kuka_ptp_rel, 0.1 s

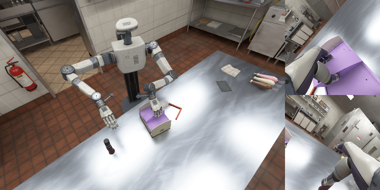R joints 113 67 -127 106 10 -20 91, 658 -299 228, 55 15 -82, 79 22 57, 96, tips 15 -12 123, 21 106 124, 4 106 125, -13 107 121, -28 104 102. L joints 62 13 -60 90 23 -93 60, 635 15 137, 5 1 -100, -100 -8 -5, 37, tips 16 -18 124, 21 -70 126, 4 -69 126, -13 -70 122, -28 -68 110. Torso joints 633. Base. Camera 1206 -218 1075, -64 17 -75, 33 94 -7

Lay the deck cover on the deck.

L: PTP_REL {A1 0.11, A2 -0.24, A3 0.25, A4 -0.87, A5 0.66, A6 -0.01, A7 -0.47}
L: GRIP(21.9)
